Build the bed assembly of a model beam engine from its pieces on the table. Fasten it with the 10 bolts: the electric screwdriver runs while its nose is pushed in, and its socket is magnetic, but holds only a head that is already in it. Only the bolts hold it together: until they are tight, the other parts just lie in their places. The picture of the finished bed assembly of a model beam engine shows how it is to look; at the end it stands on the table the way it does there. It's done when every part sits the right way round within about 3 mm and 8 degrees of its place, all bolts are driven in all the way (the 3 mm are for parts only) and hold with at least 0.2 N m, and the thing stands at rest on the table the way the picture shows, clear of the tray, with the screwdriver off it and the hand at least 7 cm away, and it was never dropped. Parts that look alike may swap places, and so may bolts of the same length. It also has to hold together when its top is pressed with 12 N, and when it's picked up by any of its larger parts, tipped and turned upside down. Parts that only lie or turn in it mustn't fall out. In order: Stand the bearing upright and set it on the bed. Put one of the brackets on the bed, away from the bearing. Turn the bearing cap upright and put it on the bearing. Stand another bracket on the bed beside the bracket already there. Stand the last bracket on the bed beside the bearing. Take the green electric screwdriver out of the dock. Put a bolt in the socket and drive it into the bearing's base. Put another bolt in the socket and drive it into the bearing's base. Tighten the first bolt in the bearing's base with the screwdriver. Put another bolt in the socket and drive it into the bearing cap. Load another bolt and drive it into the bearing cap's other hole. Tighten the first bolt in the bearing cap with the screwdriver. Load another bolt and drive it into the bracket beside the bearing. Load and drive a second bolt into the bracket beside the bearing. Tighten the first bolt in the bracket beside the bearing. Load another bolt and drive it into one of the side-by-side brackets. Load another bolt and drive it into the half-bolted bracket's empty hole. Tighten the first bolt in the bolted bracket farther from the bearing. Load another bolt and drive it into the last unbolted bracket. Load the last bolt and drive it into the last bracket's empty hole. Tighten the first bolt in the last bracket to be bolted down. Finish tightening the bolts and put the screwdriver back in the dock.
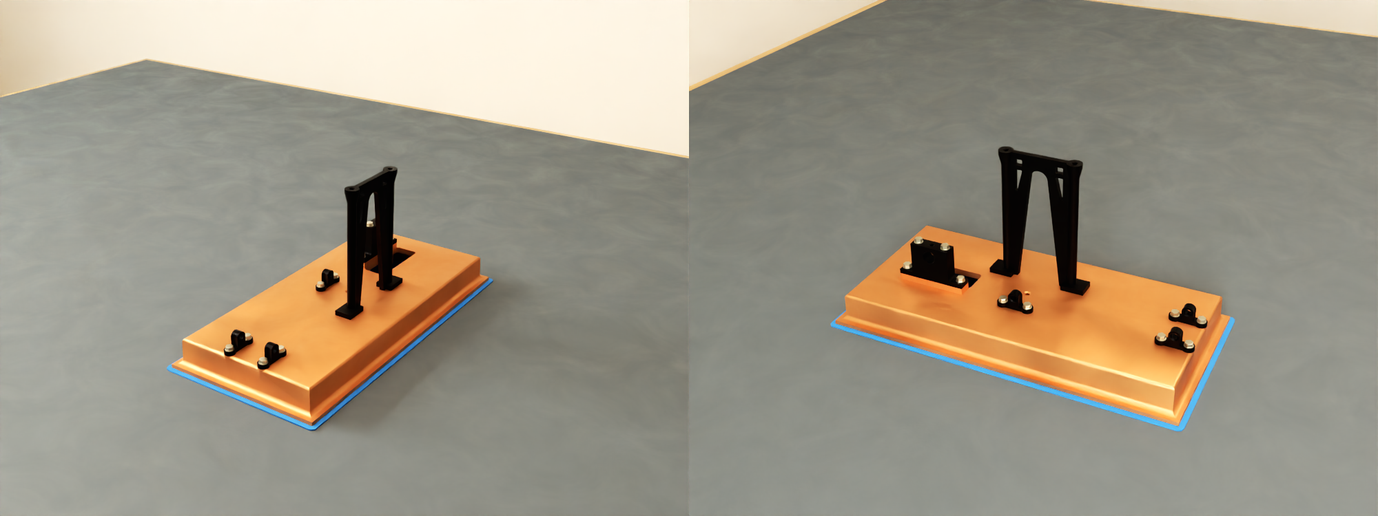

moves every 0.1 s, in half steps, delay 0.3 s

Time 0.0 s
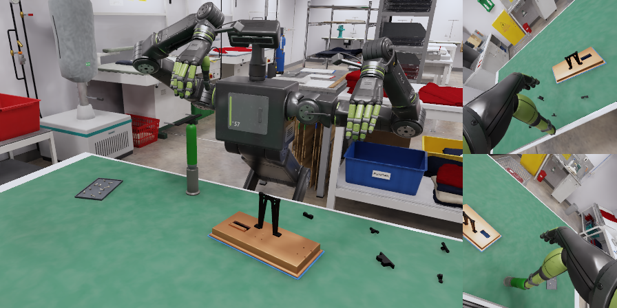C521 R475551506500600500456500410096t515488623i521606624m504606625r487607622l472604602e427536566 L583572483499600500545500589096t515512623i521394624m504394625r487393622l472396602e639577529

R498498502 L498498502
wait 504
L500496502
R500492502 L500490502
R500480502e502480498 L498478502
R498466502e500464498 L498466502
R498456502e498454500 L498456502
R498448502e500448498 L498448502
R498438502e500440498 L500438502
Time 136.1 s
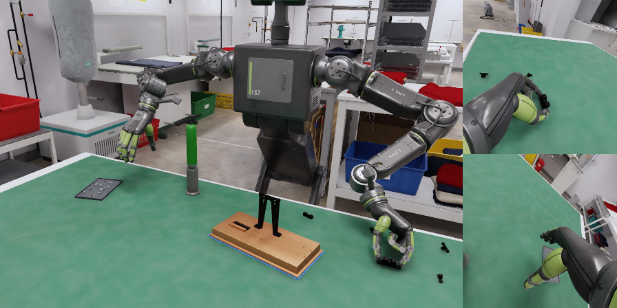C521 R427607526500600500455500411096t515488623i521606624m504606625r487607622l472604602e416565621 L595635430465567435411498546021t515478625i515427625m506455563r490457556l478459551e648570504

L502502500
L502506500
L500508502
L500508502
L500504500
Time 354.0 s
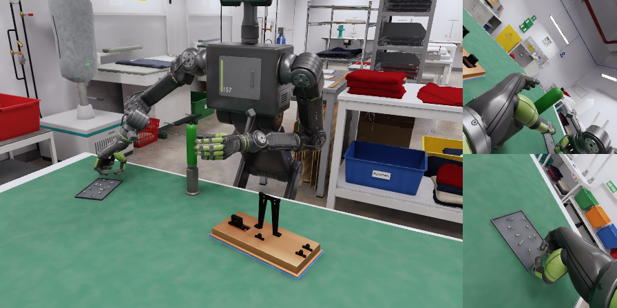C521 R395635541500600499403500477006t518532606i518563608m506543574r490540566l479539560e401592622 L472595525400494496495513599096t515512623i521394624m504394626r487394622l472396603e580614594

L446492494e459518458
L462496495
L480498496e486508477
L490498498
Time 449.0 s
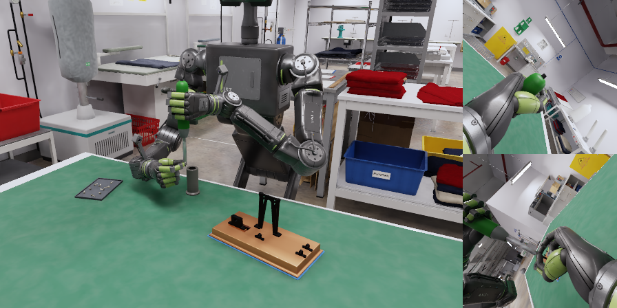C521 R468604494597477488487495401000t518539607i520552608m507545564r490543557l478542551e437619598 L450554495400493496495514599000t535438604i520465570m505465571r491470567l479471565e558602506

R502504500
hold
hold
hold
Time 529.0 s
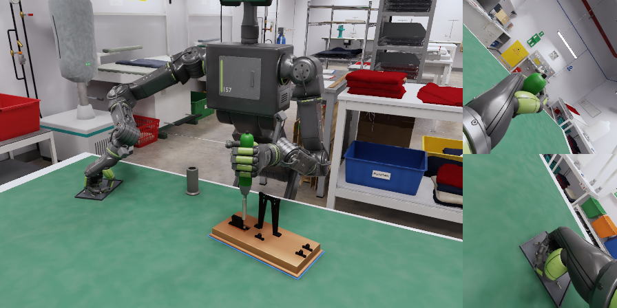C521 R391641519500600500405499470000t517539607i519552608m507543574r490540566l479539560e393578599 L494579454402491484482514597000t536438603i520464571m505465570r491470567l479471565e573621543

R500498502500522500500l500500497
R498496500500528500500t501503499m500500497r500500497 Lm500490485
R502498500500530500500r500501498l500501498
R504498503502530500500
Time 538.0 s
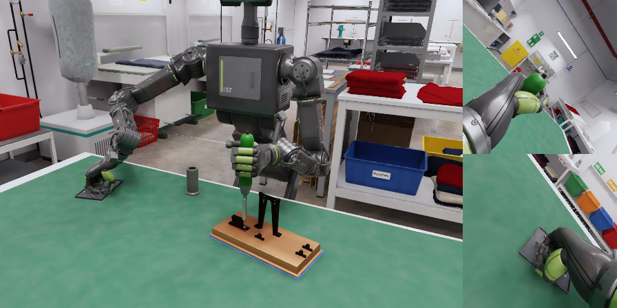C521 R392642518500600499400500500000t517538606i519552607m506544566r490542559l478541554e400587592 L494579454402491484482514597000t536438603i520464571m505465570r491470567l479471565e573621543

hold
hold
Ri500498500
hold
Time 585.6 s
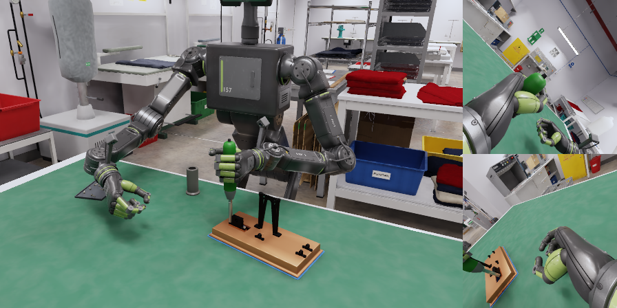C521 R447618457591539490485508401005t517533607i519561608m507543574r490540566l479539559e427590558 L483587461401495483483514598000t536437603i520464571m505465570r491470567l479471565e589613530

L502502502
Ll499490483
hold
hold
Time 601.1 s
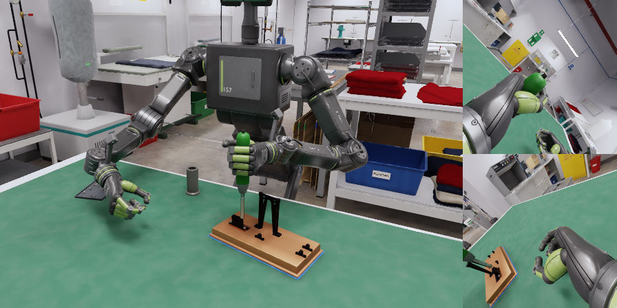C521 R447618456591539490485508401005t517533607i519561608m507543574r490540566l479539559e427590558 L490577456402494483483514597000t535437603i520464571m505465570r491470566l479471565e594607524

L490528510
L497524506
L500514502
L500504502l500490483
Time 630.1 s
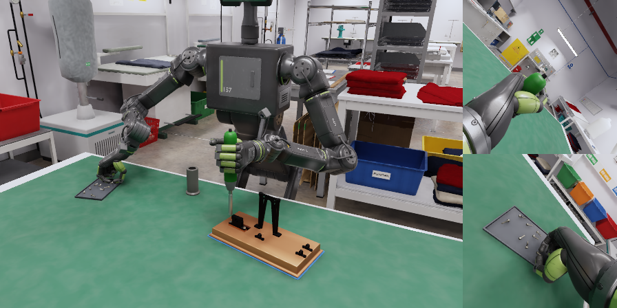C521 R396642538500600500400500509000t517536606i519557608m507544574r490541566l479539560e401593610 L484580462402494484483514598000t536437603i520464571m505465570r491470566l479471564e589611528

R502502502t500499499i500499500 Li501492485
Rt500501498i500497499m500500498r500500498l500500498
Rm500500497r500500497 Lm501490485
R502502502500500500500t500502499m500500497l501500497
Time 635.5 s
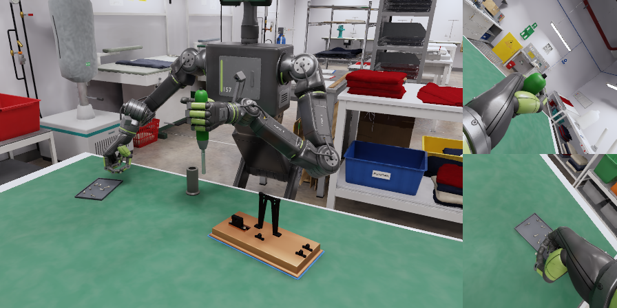C521 R407628532528594478405524482000t517539606i519552608m506543570r490541562l479540556e406598619 L463556481401494491490513599000t535437603i520464571m506465570r491470566l479471565e571608515

R536476480478482478500 L465452536500504498500e440468473
R536478480478482478500 L477464526e466462463
R536480480478480478500 L489478514500502498500
R538482481480480478500 Lm499490485
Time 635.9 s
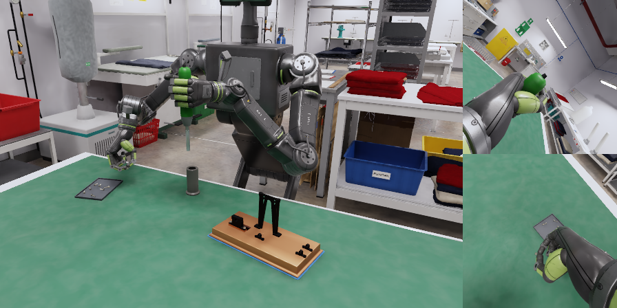C521 R415623527547583470414535463000t517539606i519552608m506543570r490540563l479540557e407598623 L452543492400494495494513599000t535437603i520464571m506465570r491470566l479471565e553605510

R538482481480482478500
R538484481478482476500m500500501 L504496501500500500500
R538484479478482476500
R539484477478482478500
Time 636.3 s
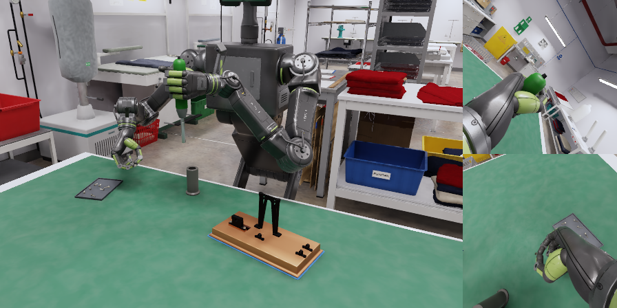C521 R424618521566566465429542443000t517539606i519552608m506543570r490540563l479540557e409600625 L449540494400495496495513599000t535437603i520464571m505465570r491470566l479471565e548600506

R541486477478482478500
R538488479480482478500
R541488477480482478500 Lm500490484
R541488475478482478500 Lr498487488
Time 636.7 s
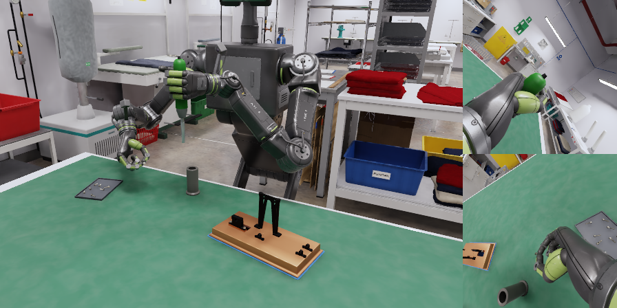C521 R433614516581547466446542427000t517539606i519552608m506543571r490540563l479540557e413604624 L449540494400494496495513599000t535437603i520464571m505465570r491470566l479471565e548600506

R542490473478482476500r500500501
R542492473478482476500
R541492475478484478500
R545492476478484478500 Ll499490483
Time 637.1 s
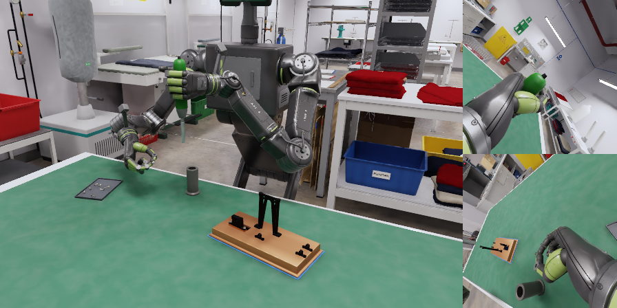C521 R441612511591529471462537416000t517539606i519552608m506543571r490540563l479540557e417608620 L449540494400494496495513599000t535437603i520464571m505465570r491470566l479471565e548600506

R547494474478484478500
R546494470478484478500
R546494470478484478500 Lm500490485
R548496472477484480500 Lr499487488l500490483
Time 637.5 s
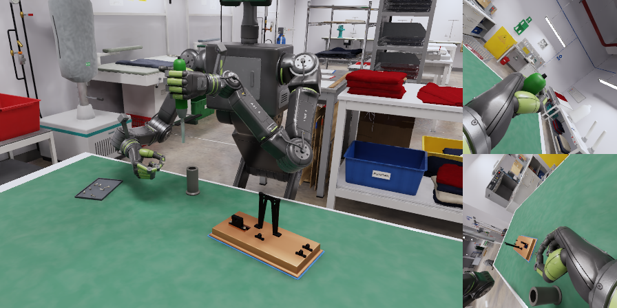C521 R451609505598505482481525405000t517539606i519552608m506543571r490540563l479540557e427615610 L449540494400494496495513599000t535437603i520464571m505465570r491470566l478471565e548600506

R547496474477484480500
R545496474479484480500
R537496478485488483500e517496452
R525496484488492490500
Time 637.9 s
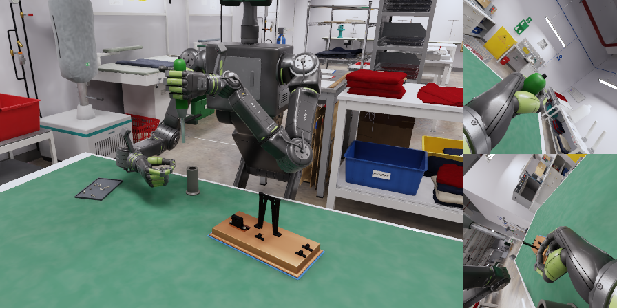C521 R460608499599489494495512401000t517539606i519552608m506543571r490540563l479540557e434617600 L449540494400494496495513599000t535437603i520464571m505465570r491470566l478471565e548600506

R514498492493494495500e500494480 Li502492485m501490485
hold
Ll500490482
hold
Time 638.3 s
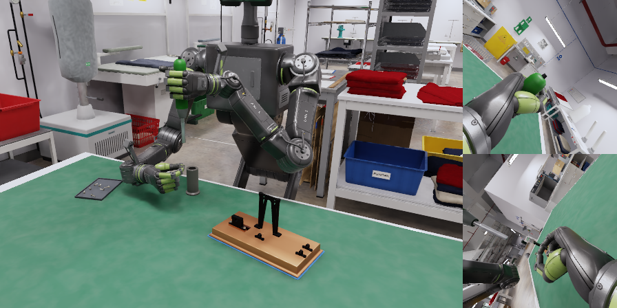C521 R467607495597478504504500400000t517539606i519552608m506543571r490540563l479540557e440617590 L449540494400494496495513599000t535437603i520464571m505465570r491470566l478471565e548600506

hold
hold
Lm500490485
hold
hold
Li501492485
Lm500490484
hold
hold
Lm499490485
Ll500490483
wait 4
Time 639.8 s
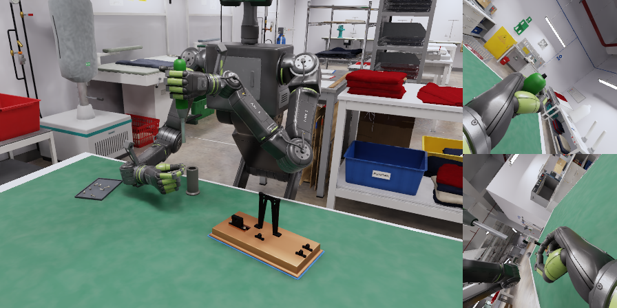C521 R467607495597478505505500400000t517539606i519552608m506543571r490540563l479540557e439617589 L449540494400494496495513599000t535437603i520464571m505465570r491470566l479471564e548600506

hold
Lm500490485
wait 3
Ll501490483
hold
L502500502
R502496500498496498500 L501514504500502498500e513502498
R504496501499494496500 L501530506500504498500
R504498501499494496500 L501544506500506498500m500490484l500490483
R502498500499494496500 L500552510500508498500
L501546508498506500500e534518516
L501534506
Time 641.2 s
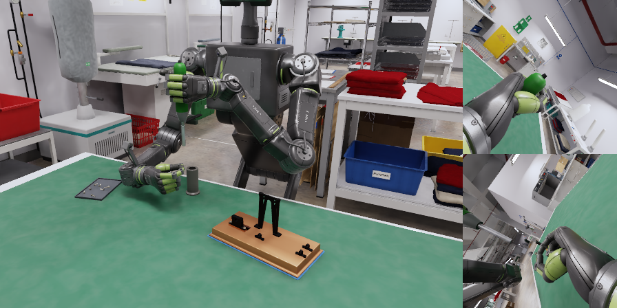C521 R467607495597476508508500400000t517539606i519552608m506543571r490540563l479540557e439616587 L449545495400494498497512599000t535437603i520464571m505465570r491470566l479471564e552603508

R502498502500498500500 L501520504500502498500
L500510502
R502498500 L500504500
hold
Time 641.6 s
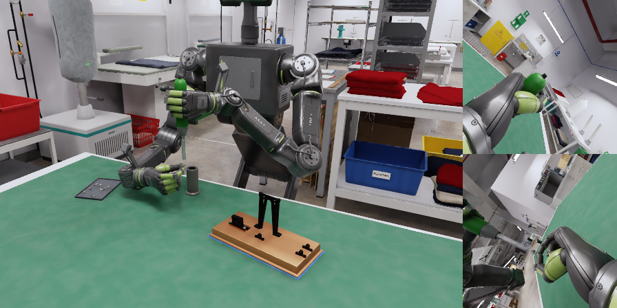C521 R467607495596474510510499401000t517539606i519552608m506543571r490540563l479540557e439616586 L449554496400494501500513599000t535437603i520464571m505465570r491470566l479471564e557606512

R502496502 Lm501490485
hold
Ri500498499
Rt501503499i501496498m500501498r500501498l500500499
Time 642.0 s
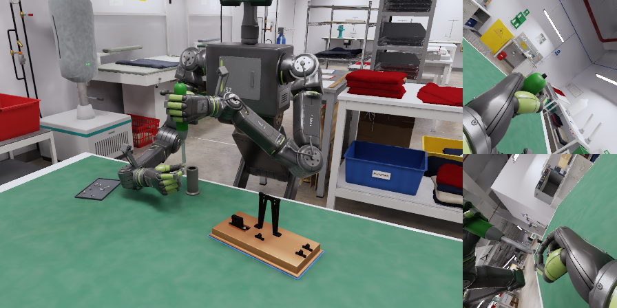C521 R467607494596474511511499401000t517539606i519552608m506543571r490540563l479540557e439616586 L449556496400494502501512599000t535437603i520464571m505465570r491470566l479471564e558607512

Rm500500497r500500497l500500498 Lm500490485l499490483
Rm500500497
Rt501504498i501496497m500500497r500500497l501501498
Rm500500497l501501498 Ll500490483
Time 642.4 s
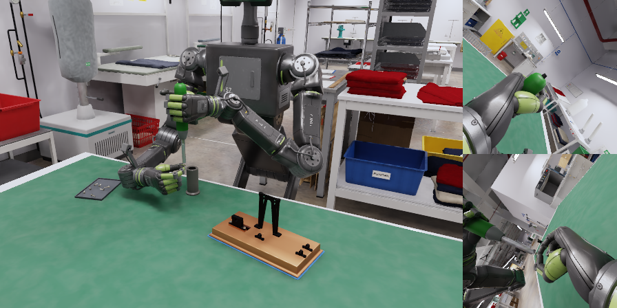C521 R467607495596474511511499401000t518539606i519551608m506544570r490541563l478540557e439616586 L449556496400494502501512599000t535437603i520464571m506465570r491470566l479471564e558607512

Rm500500497r500501497l501501498
Rm500501498l500501498
Rm500501498r500501498 Lm500490485
Rl500501499
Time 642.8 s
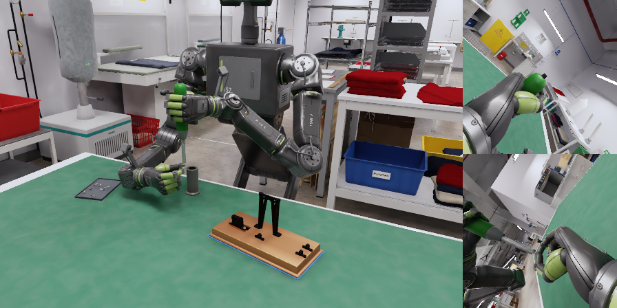C521 R467607495596474511511499401000t518539606i520551607m506544566r490541559l479541554e439616586 L449556496400494502501512599000t535437603i520464571m506465570r491470566l479471564e558607512

Rr500501499l500500499
hold
Lm499490485
hold
hold
hold
hold
Li502492485
Lm500490485
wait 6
R502496502
R502492502501498504500 Lm500490485
R502492502 Lr498487488
R502492502502498502500 Li501492485
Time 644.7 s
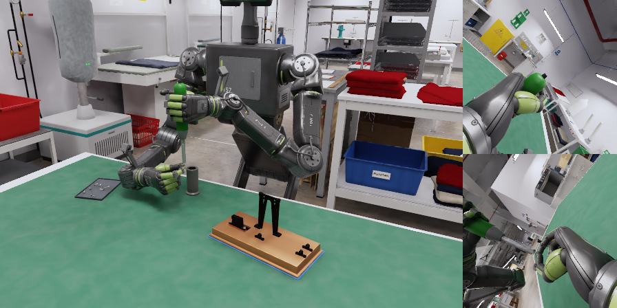C521 R467607495596474511511499401000t518539606i520551607m506544564r490542557l478541552e439616586 L449556496400494502501512599000t536437603i520464571m505465570r491470566l479471564e558607512

R502494502
R502492502
hold
R502494502e492496501
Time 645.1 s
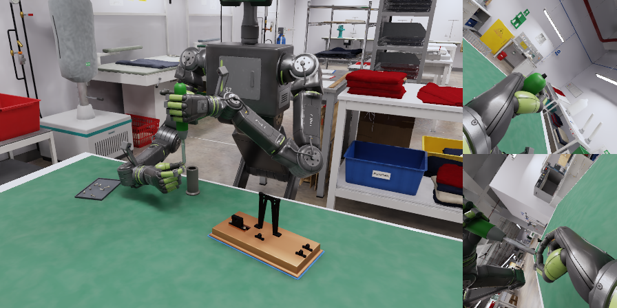C521 R467606495596476512512501401000t518539606i520551607m506544564r490542557l478541552e438615586 L449556496400494502501512599000t535437603i520464571m505465570r491470566l479471564e558607512

Rt500504499
hold
Lm501490485
R502498500t501504498e490498500 Ll501490483
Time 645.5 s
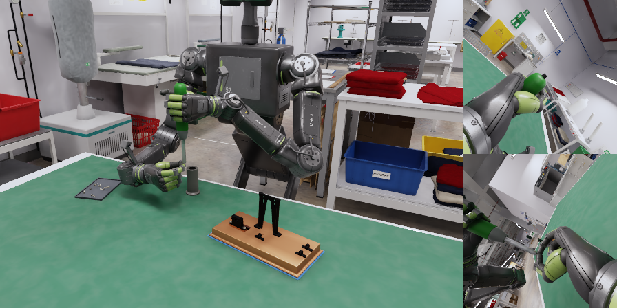C521 R467605495596476512512501401000t518539606i520551607m506544564r490542557l478541552e437615586 L449556496400494502501513599000t535437603i520464571m505465570r491470566l479471564e558607512

R502500500
R502506502
R502508502i500496498
R502510502 Lm500490485
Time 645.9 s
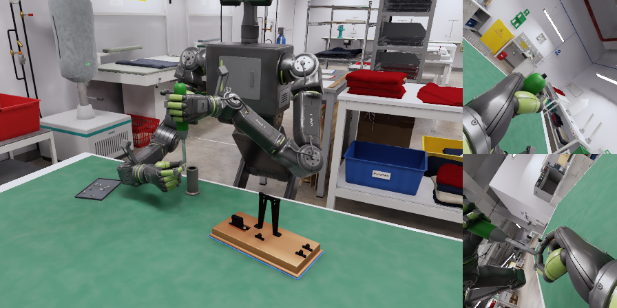C521 R468605495596476512513501401000t518539606i520551607m506544564r490542557l478541552e436615586 L449556496400495502501512599000t535437603i520464571m506465570r491470566l479471564e558607512

Ll500490483
hold
hold
hold
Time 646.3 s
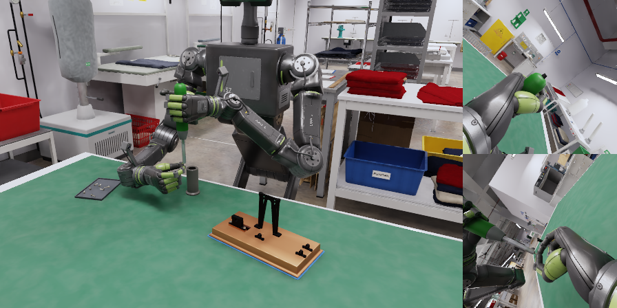C521 R468607495596476512512501401000t519538607i519551608m506544564r490542557l478541552e436615586 L449556496400494502501513599000t535437603i520464571m506465570r491470566l479471564e558607512

Lr499487487
hold
hold
Lm499490485
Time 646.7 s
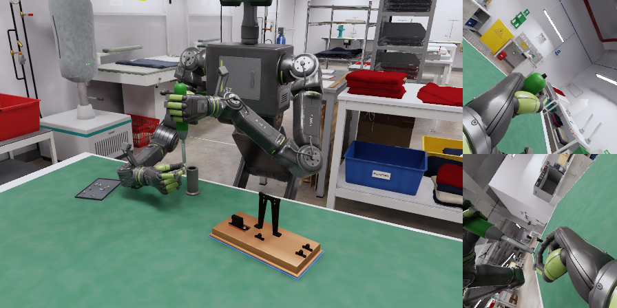C521 R468607495596476512512501401000t519538607i519551608m506544564r490542557l478541552e436615586 L449556496400494502501512599000t535437603i520464571m506465570r491470566l479471564e558607512

hold
hold
hold
Lr499486488
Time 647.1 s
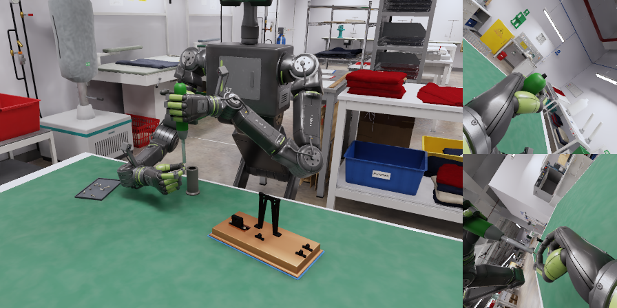C521 R468607495596476512512501401000t518539606i519551608m506544564r490542557l478541552e436615586 L449556496400494502501513599000t535437603i520464571m506465570r491470566l479471564e558607512

hold
Ll499490483
Rt500504498 Lm500490484
hold
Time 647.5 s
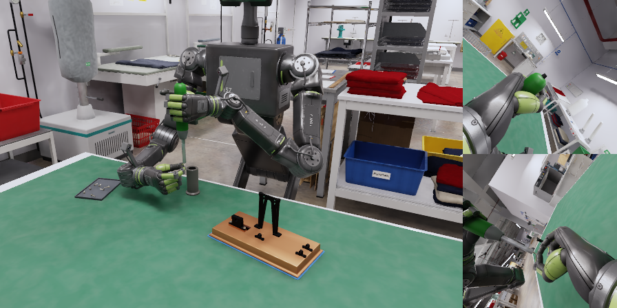C521 R468607495596476512512501401000t518539606i519551608m506544564r490542557l478541552e436615586 L449556496400494502501512599000t535437603i520464571m505465570r492470566l479471564e558607512

Lr498487488
hold
hold
hold
Ll500490484
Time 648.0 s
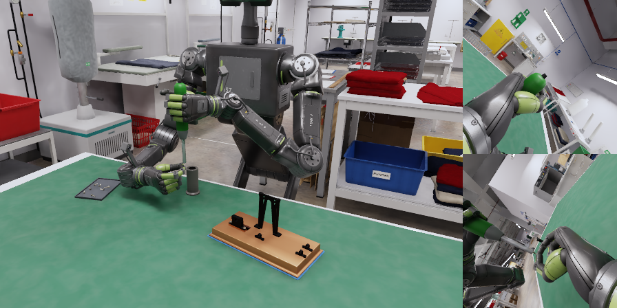C521 R468607495596476512512501401000t518539606i519551608m506544564r490542557l478541552e436615586 L449556496400494502501512599000t535437603i520464571m505465570r491470566l478471564e558607512

hold
hold
hold
Lm501490485l500490483
hold
hold
Li502492485
hold
Lm500490485
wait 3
Lr499486489
hold
hold
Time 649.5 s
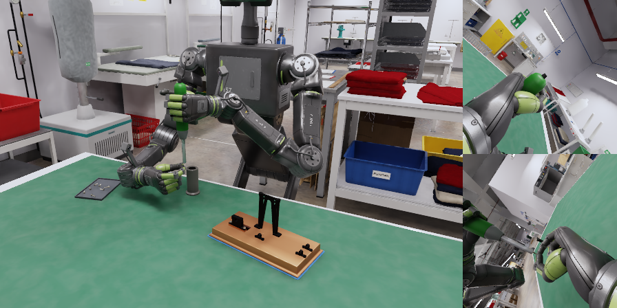C521 R468607495596476512512501401000t518539606i519551608m506544564r490542557l478541552e436615586 L449556496400494502501512599000t536437603i520464571m506465570r491470566l479471564e558607512

hold
Lm499490485
Lr498487488
hold
Ll501490483
Rt500504498 Li501492485
hold
Ll500490483
Lm500490484
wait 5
